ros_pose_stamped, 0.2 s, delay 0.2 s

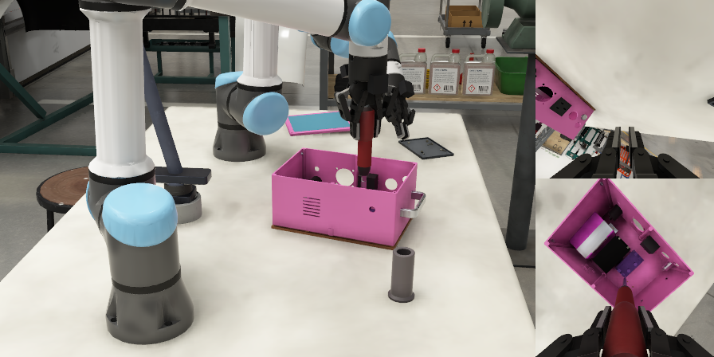R 414 -43 239, 0 0 -100, 87 50 0, 37. L 503 358 103, 22 -70 -68, 68 61 -41, 10. Camera 427 -1422 690, -14 91 -38, 99 15 -2
right_pose: {position: {x: 0.4136, y: -0.0429, z: 0.2387}, orientation: {x: 0.501, y: 0.865, z: -0.002, w: 0.000}}
right_gripper: {position: 0.0368}
left_pose: {position: {x: 0.5033, y: 0.3578, z: 0.1032}, orientation: {x: 0.303, y: 0.865, z: -0.322, w: 0.238}}
left_gripper: {position: 0.0101}

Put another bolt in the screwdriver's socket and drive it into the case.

right_pose: {position: {x: 0.4134, y: -0.0431, z: 0.2200}, orientation: {x: 0.501, y: 0.865, z: -0.001, w: 0.001}}
right_gripper: {position: 0.0273}
left_pose: {position: {x: 0.5236, y: 0.3996, z: 0.0956}, orientation: {x: 0.196, y: 0.933, z: -0.243, w: 0.181}}
